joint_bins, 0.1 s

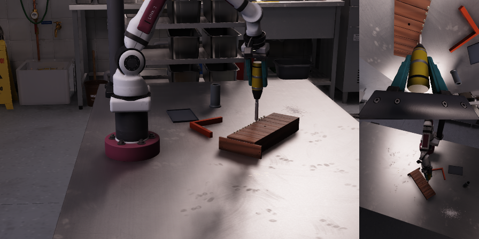R joints -10 22 105 6 51 -76, 413 126 183, 15 26 -96, -86 50 0, 37. Camera 49 -1636 621, 6 95 -30, 100 -6 -1

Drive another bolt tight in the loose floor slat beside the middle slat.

128 129 128 128 127 128 87
